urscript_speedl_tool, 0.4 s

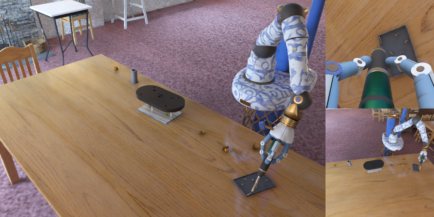R 404 778 853, -37 89 -25, 41 40 82, 22, tips 0 -23 146, 16 9 146, -14 8 146. Base. Camera 933, 0 54 84, 100 0 0

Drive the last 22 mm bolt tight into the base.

speedl(in_tool([-0.051, 0.105, 0.011, 0.68, 0.28, 0.14]), a=5)
rq_move(220)
set_thumb([0.000, 0.000, 0.000])
set_index([0.000, 0.000, 0.000])
set_middle([0.000, 0.000, 0.000])
set_base([0.000, 0.000, 0.000])
